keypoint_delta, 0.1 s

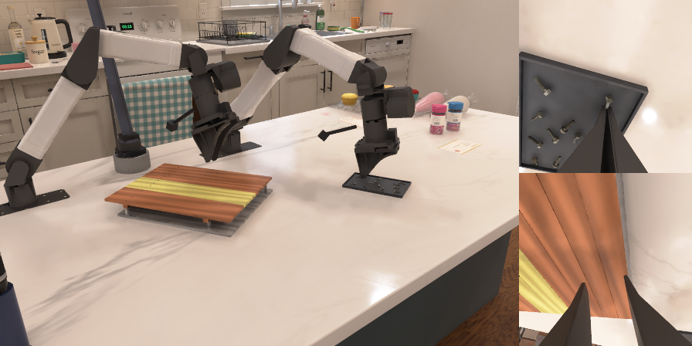R -135 372 1050, 31 89 -34, 36 22 91, 32. L 256 432 1061, 15 99 -8, 42 0 91, 2. Camera 1209, -1 37 93, 100 3 0

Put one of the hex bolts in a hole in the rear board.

R500500500500500496503502504 L500500500498500496502500504
